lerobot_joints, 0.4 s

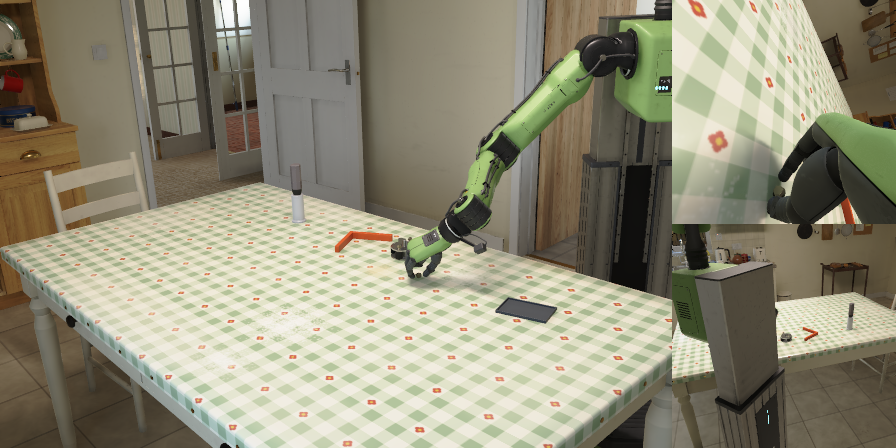R joints 0 45 72 -83 57, 309 -621 16, -48 -16 -86, 32 -95 0, 9, tips 15 30 124, 15 64 125, 6 43 73, -10 40 66. Torso joints 730. Base. Camera 1901 -617 686, -94 -12 -32, -11 99 -5
{"j1.pos": -0.4, "j2.pos": 45.4, "j3.pos": 72.0, "j4.pos": -82.9, "j5.pos": 56.6, "grip.pos": 9, "thumb_x.pos": 15.0, "thumb_y.pos": 29.5, "thumb_z.pos": 124.3, "index_x.pos": 15.3, "index_y.pos": 64.3, "index_z.pos": 125.3, "middle_x.pos": 6.5, "middle_y.pos": 42.6, "middle_z.pos": 73.1, "ring_x.pos": -10.1, "ring_y.pos": 40.3, "ring_z.pos": 66.0, "t1.pos": 729.7, "forward.pos": 0.0, "left.pos": 0.0, "turn_left.pos": 0.0}

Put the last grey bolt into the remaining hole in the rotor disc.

{"j1.pos": -1.0, "j2.pos": 45.4, "j3.pos": 72.2, "j4.pos": -82.8, "j5.pos": 57.0, "grip.pos": 10, "thumb_x.pos": 15.1, "thumb_y.pos": 29.3, "thumb_z.pos": 124.4, "index_x.pos": 14.9, "index_y.pos": 63.6, "index_z.pos": 125.3, "middle_x.pos": 6.5, "middle_y.pos": 43.5, "middle_z.pos": 74.2, "ring_x.pos": -10.1, "ring_y.pos": 40.1, "ring_z.pos": 65.4, "t1.pos": 729.7, "forward.pos": 0.1, "left.pos": 0.0, "turn_left.pos": 0.0}
